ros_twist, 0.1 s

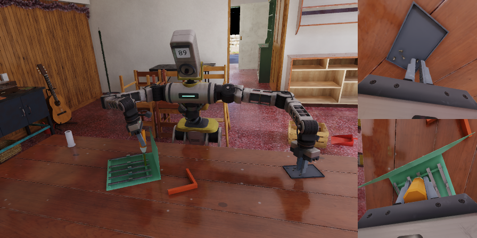R 433 -162 907, -8 25 -96, 95 32 1, 33. L 376 570 795, 0 -1 -100, 81 58 -1, 12. Base. Camera 1347 304 1417, -89 -27 -37, -26 96 -6

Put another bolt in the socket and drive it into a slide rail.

right_twist: {linear: {x: 0.000, y: 0.000, z: 0.000}, angular: {x: 0.00, y: 0.00, z: 0.00}}
right_gripper: {position: 0.023}
left_twist: {linear: {x: -0.001, y: 0.004, z: -0.016}, angular: {x: 0.00, y: 0.00, z: 0.00}}
left_gripper: {position: 0.012}
cmd_vel: {linear: {x: 0.000, y: 0.000}, angular: {z: 0.00}}
